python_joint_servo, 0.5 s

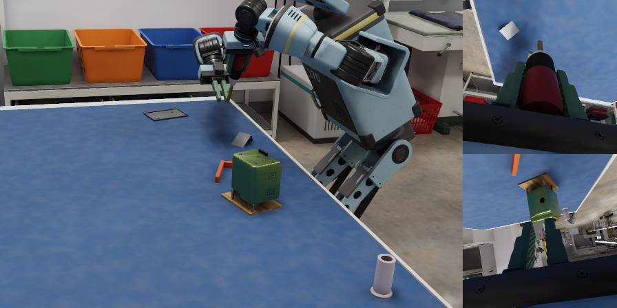R joints 104 17 -69 92 -87 53 -22, 522 121 207, 2 82 -57, -100 2 -1, 14. L joints 137 53 -82 88 -57 94 -49, 526 248 338, -1 -48 -88, 100 -3 0, 37. Torso joints 363. Base. Camera 1170 1995 807, -32 -87 -37, -94 33 5
right.servo_j([1.813, 0.292, -1.213, 1.602, -1.517, 0.929, -0.391])
right.gripper.move(0.014)
left.servo_j([2.392, 0.918, -1.431, 1.536, -1.000, 1.632, -0.848])
left.gripper.move(0.037)
torso.move(0.363)
base.move(0.000, 0.000, 0.000)

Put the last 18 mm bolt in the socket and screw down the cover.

right.servo_j([1.915, 0.503, -1.206, 1.727, -1.430, 1.193, -0.384])
left.servo_j([2.441, 0.982, -1.440, 1.395, -1.155, 1.871, -1.040])
left.gripper.move(0.000)
